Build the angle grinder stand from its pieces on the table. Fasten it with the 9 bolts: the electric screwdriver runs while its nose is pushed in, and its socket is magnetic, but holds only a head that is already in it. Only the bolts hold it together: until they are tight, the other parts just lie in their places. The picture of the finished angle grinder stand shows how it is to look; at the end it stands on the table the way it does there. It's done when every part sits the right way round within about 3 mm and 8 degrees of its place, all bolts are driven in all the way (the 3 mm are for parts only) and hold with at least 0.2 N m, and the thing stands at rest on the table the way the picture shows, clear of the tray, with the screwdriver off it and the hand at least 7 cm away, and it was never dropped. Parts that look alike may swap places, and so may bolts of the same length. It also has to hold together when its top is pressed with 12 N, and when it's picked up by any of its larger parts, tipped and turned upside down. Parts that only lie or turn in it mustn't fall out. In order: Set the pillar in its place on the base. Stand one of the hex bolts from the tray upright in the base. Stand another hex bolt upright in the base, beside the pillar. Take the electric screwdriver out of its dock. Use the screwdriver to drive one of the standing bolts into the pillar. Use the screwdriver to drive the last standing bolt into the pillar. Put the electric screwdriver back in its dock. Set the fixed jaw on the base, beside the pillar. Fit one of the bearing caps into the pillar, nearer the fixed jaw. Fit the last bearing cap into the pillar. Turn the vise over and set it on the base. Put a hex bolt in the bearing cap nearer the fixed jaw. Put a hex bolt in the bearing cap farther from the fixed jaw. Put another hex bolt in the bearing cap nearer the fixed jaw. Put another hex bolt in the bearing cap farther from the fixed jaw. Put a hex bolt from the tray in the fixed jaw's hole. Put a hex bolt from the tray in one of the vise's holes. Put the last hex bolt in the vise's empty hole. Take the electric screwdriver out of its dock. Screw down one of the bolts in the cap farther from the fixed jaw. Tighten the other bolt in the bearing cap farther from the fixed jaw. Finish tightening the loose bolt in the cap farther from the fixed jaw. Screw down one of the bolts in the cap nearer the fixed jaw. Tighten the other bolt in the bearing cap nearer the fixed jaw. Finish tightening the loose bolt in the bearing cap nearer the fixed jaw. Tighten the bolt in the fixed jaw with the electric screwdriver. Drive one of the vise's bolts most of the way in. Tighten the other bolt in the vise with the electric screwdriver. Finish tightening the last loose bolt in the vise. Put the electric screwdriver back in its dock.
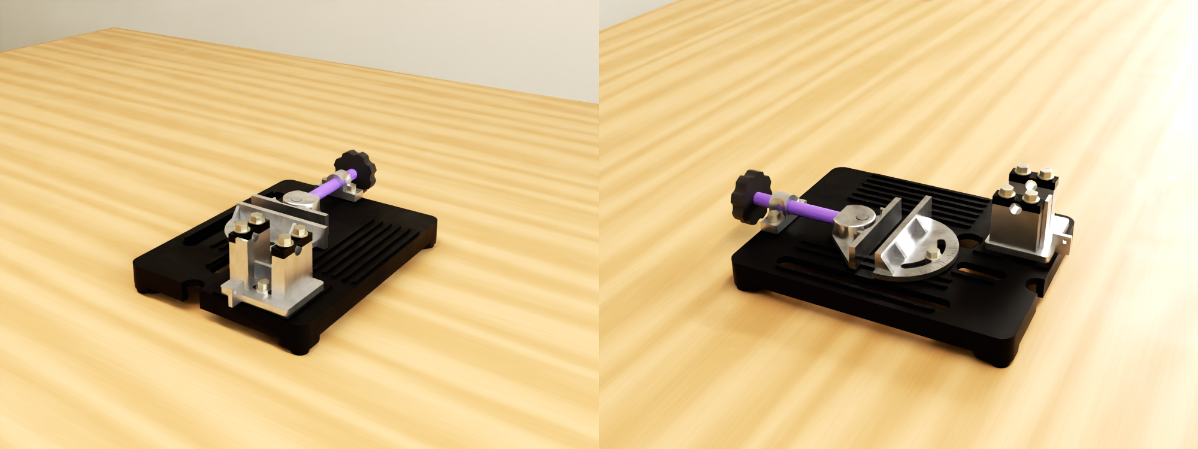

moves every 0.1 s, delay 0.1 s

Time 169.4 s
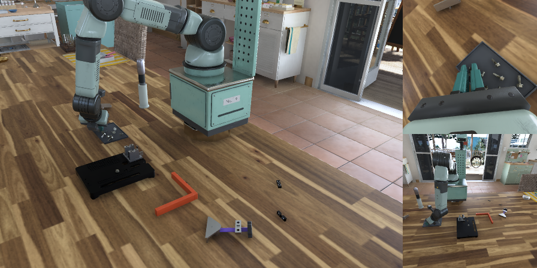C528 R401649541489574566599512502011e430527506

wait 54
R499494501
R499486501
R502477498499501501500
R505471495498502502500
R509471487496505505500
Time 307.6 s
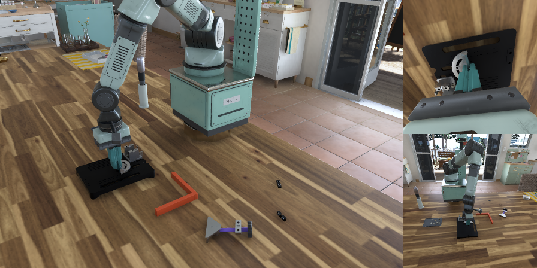C528 R436642463501600500417501444004e474512476

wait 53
R500501500
R500503499
R499504499499500499500
R500504500
hold
R501502501
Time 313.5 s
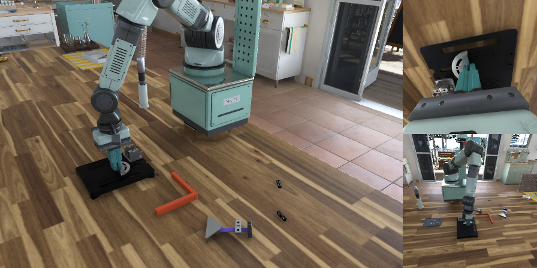C528 R436643462501600499417501444004e472513476

R501503500
R500503500
R500504500
R500505500
hold
R500506500
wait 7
R500505500
R500504500
R500503500
hold
R500503501
hold
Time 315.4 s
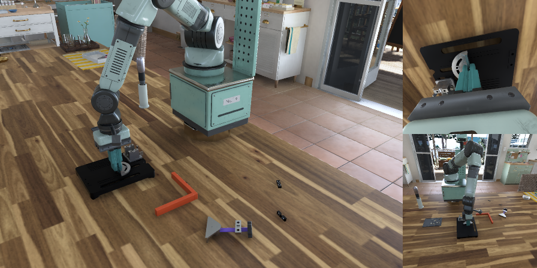C528 R436644463502600499417501444004e472513476

R501502500
hold
R501503499
hold
R500503499
